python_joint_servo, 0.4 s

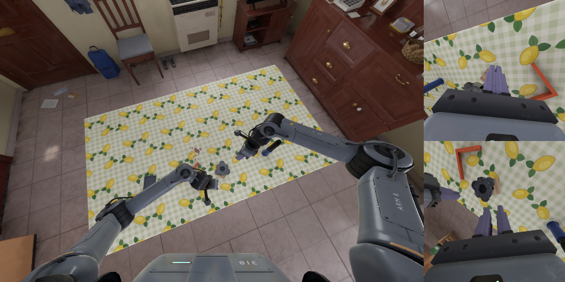R joints 68 40 -96 93 -63 1 -101, 417 -149 238, -17 30 -94, 85 -44 -30, 16. L joints 16 21 -59 95 -63 -47 120, 264 -15 135, -8 -34 -94, 2 94 -35, 2. Torso joints 717. Base. Head 0 69. Camera 216 0 984, 36 0 -93, 0 -100 0
right.servo_j([1.183, 0.692, -1.681, 1.619, -1.098, 0.017, -1.766])
right.gripper.move(0.016)
left.servo_j([0.278, 0.370, -1.023, 1.660, -1.099, -0.818, 2.101])
left.gripper.move(0.002)
torso.move(0.717)
base.move(0.000, 0.000, 0.000)
head.move(0.000, 1.200)

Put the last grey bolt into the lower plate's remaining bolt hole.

right.servo_j([1.191, 0.614, -1.674, 1.647, -1.061, 0.076, -1.951])
left.servo_j([0.337, 0.440, -1.022, 1.699, -1.096, -0.654, 1.850])
left.gripper.move(0.000)
head.move(-0.002, 1.200)
